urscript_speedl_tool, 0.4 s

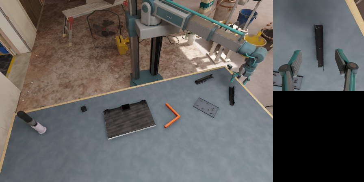R 686 797 684, 0 100 0, 94 0 -35, 66. Base. Camera 909, -2 79 61, 100 3 0

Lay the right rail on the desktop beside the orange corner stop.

speedl(in_tool([-0.017, 0.003, 0.117, 0.01, 0.02, -0.03]), a=5)
rq_move(115)
set_base([0.000, 0.000, 0.000])
